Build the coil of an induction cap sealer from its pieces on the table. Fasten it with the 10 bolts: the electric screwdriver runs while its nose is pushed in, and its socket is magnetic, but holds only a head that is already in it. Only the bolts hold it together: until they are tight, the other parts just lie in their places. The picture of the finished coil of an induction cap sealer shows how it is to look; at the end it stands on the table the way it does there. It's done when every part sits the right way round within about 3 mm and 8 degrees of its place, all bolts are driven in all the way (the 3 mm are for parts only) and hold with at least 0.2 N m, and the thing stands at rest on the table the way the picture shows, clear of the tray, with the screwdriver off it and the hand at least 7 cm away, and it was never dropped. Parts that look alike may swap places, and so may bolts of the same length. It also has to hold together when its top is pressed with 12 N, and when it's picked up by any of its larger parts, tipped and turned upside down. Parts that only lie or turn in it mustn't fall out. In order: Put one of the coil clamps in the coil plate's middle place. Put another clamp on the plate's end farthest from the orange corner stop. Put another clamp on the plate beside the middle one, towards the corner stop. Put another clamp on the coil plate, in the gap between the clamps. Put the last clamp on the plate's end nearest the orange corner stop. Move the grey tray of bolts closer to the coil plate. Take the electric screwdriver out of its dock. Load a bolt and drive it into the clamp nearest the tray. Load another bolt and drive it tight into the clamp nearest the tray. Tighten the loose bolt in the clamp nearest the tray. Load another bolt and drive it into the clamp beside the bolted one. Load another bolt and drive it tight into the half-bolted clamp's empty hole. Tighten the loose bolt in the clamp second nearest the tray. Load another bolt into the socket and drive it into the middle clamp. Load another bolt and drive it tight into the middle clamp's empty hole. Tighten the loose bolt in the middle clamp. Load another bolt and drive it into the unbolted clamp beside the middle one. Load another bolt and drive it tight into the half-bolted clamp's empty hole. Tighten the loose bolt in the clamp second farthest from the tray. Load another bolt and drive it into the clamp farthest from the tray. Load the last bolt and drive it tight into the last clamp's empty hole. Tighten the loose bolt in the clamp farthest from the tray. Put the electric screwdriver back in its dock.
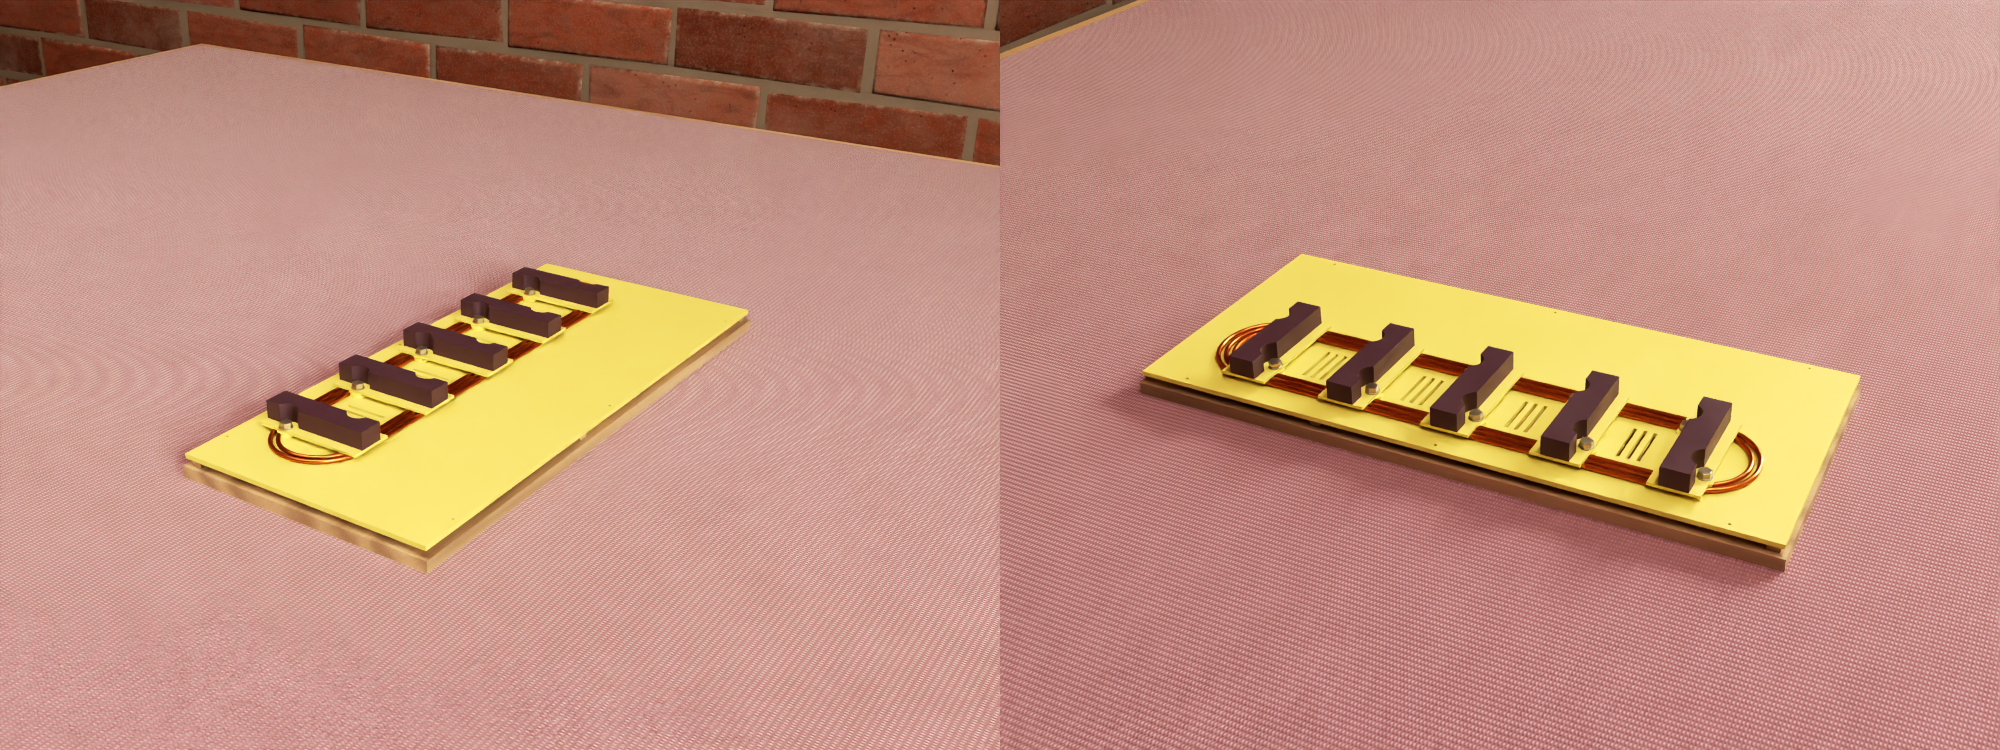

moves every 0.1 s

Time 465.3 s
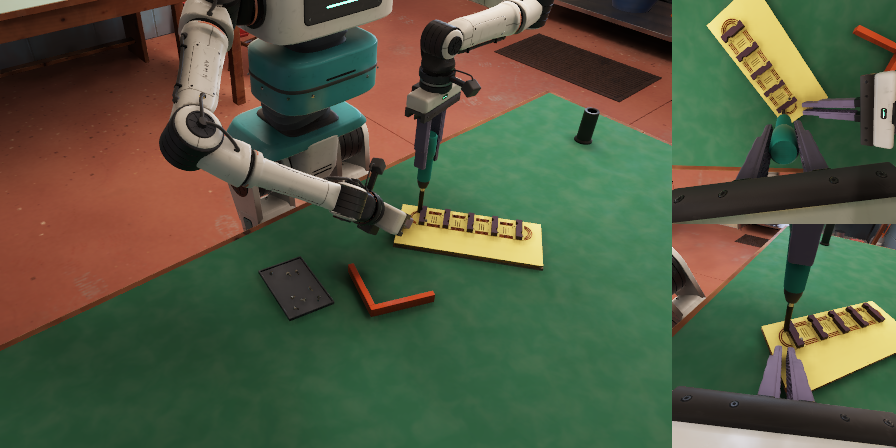C540 R546711508550564558576500435008e448630458 L554680517500600500435500424035e608613570

L500502500
L501500500
L501499500
L501497500
L501496500
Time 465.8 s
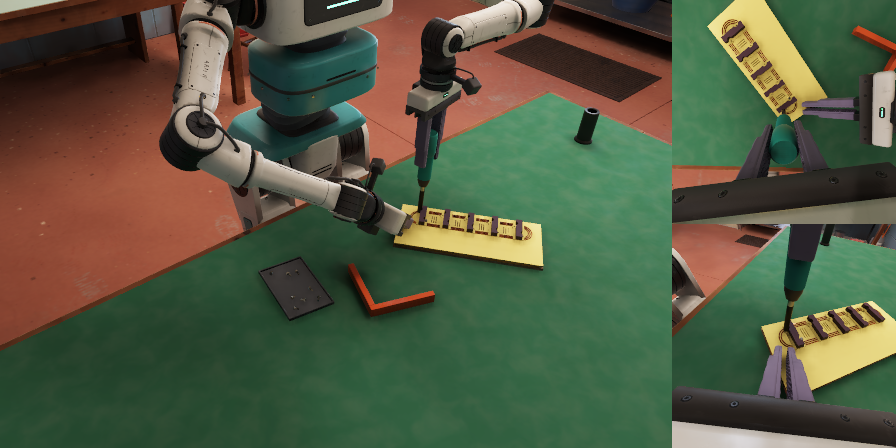C540 R546711507550564558576500435008e448630458 L554679518499600499435499424035e609613570

L500493499
L500491499
L500492497
L502493494
L503494490
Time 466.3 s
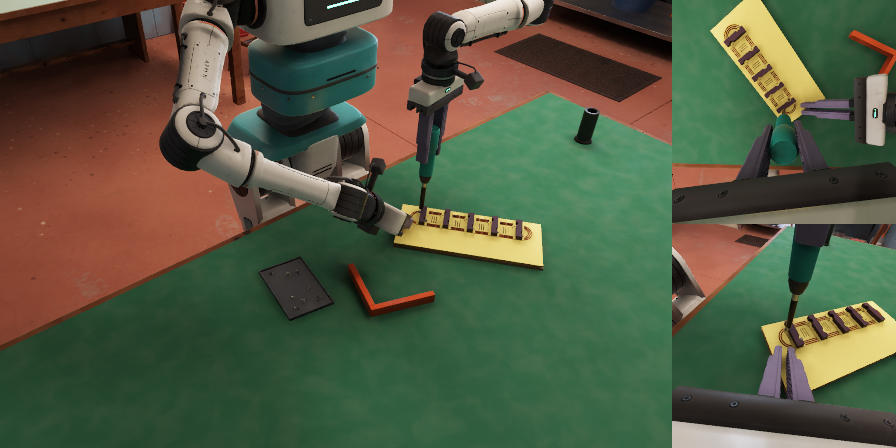C540 R546711507550564558576500435008e448630458 L555675516500600500435499424035e608611569

L504496487
L504498486
L503499487
L502500490
L501500493
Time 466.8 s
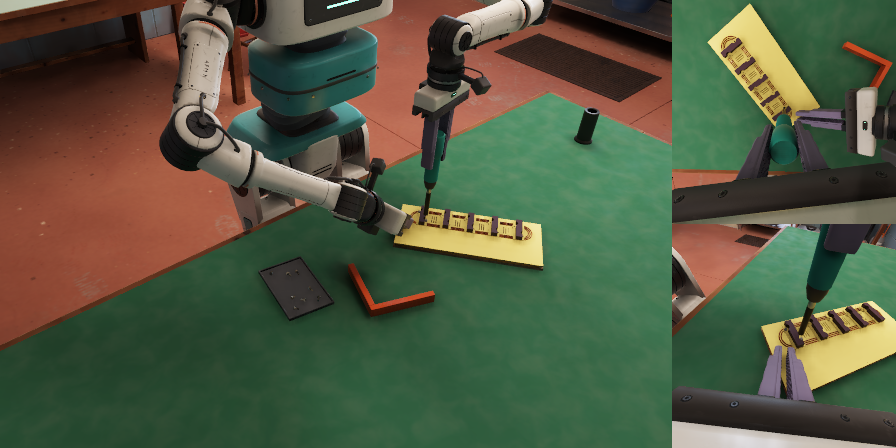C540 R546711507550564558576500435008e448630458 L557675509500600500435499424035e607610566

hold
L500500499
hold
hold
hold
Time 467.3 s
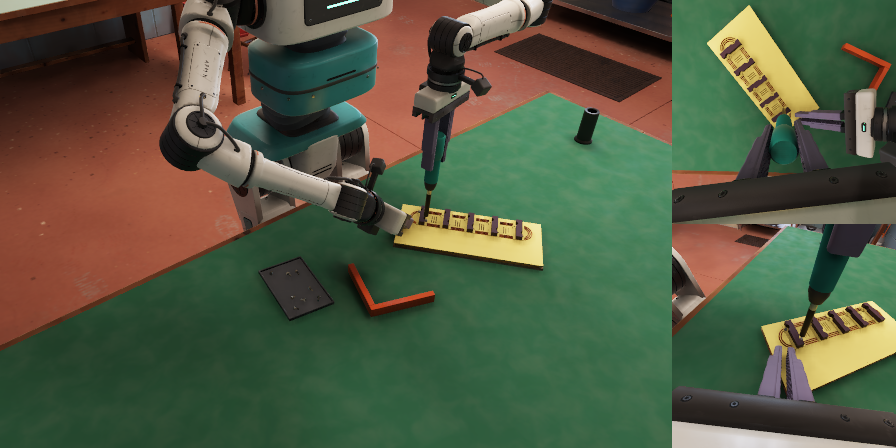C540 R546711507550564558576500435008e448630458 L557675509500600499435499424035e606610566

hold
hold
hold
hold
hold
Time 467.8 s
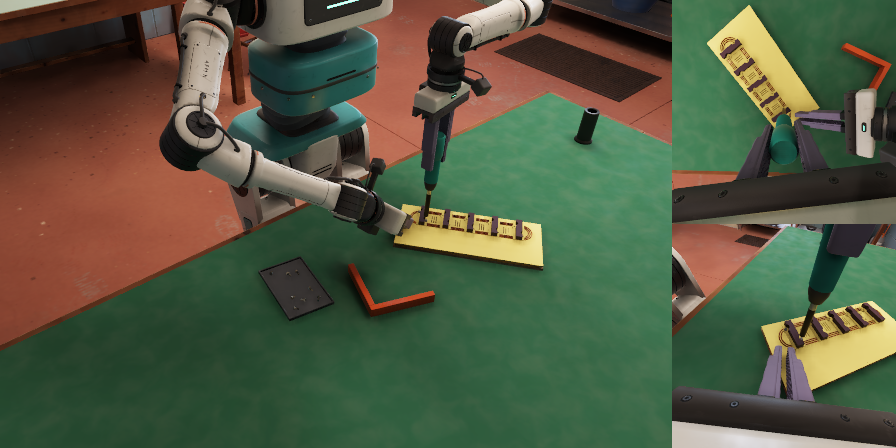C540 R546711507550564558576500435008e448630458 L557675509500600499435499424035e606610566

hold
hold
hold
hold
hold
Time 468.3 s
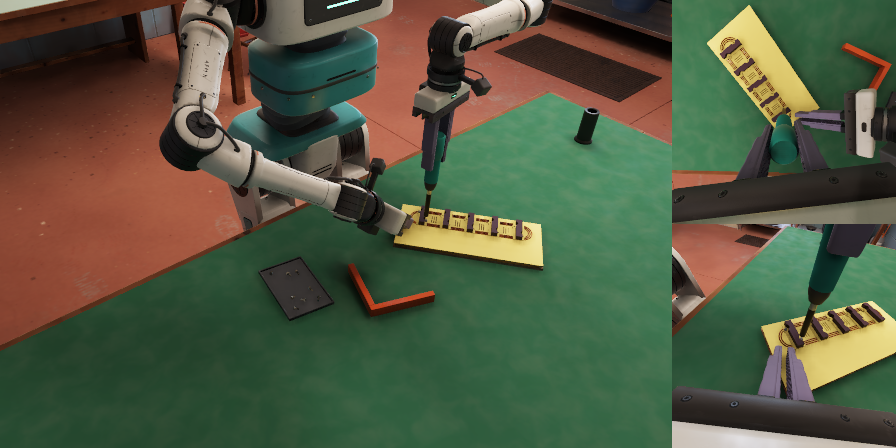C540 R546711507550564558576500435008e448630458 L557675509500600499435499424035e606610566

hold
hold
hold
hold
hold
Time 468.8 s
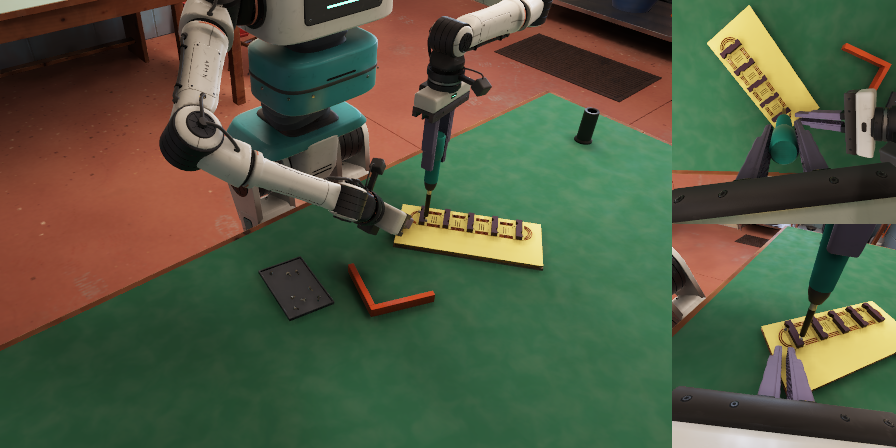C540 R546711507550564558576500435008e448630458 L557675509500600499435499424035e606610566

L501500500
L501501500
L502503500
L502504499
L501505499
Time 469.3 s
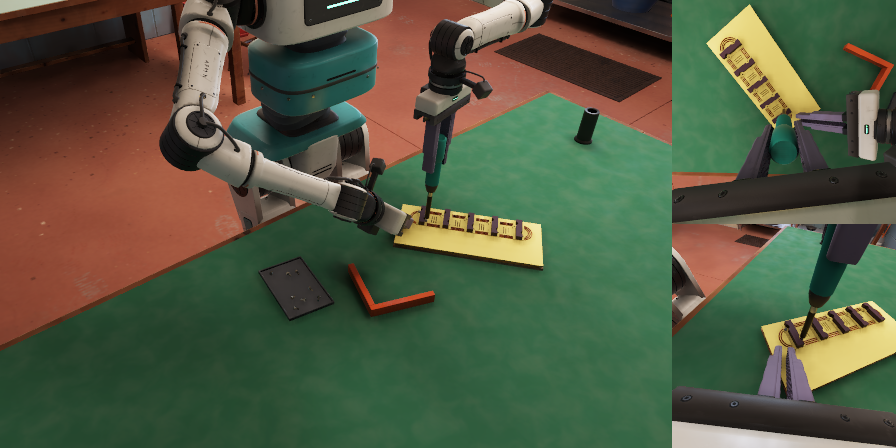C540 R546711507550564558576500435008e448630458 L557676509500600499435499424035e607611566

L500504500
L499502500
L499501500
L500501499
L500501499
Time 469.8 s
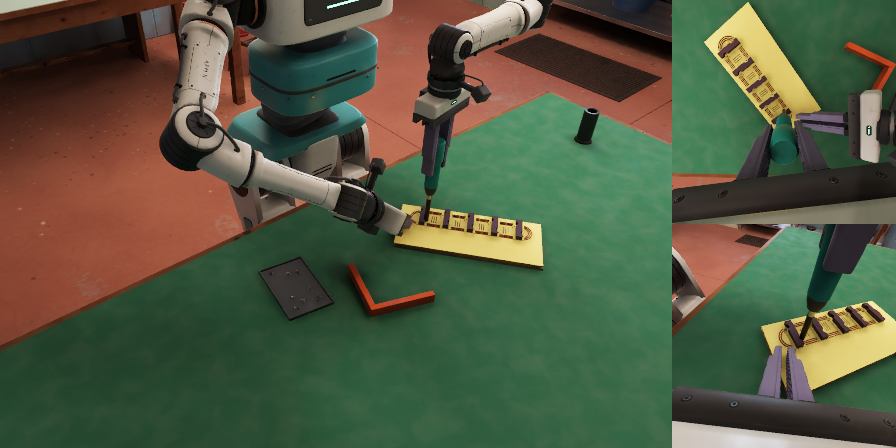C540 R546711507550564558576500435008e448630458 L557678509499600500435499424035e606612566

hold
hold
hold
hold
hold
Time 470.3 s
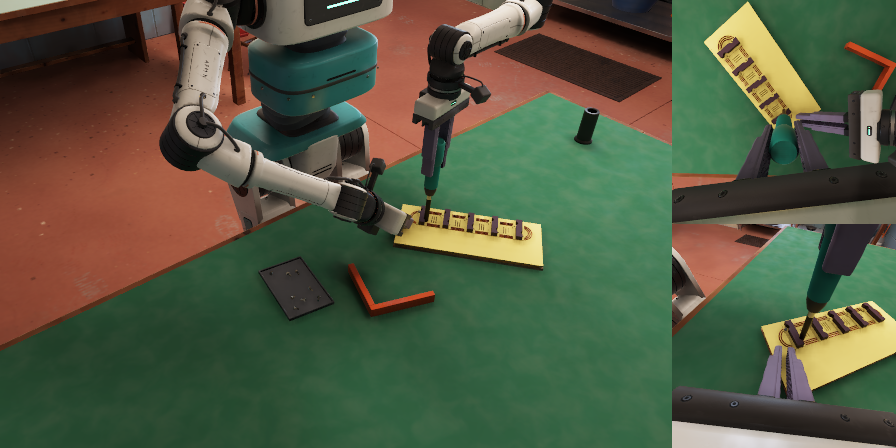C540 R546711507550564558576500435008e448630458 L557679509500600500435500424035e606612566

hold
hold
hold
L501500500
hold
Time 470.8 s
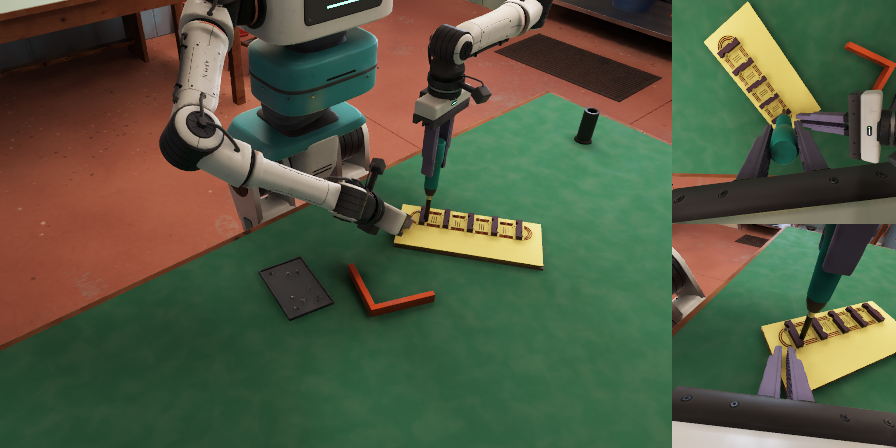C540 R546711507550564558576500435008e448630458 L557679509499600500435499424035e606612566

L501501501
hold
hold
hold
hold
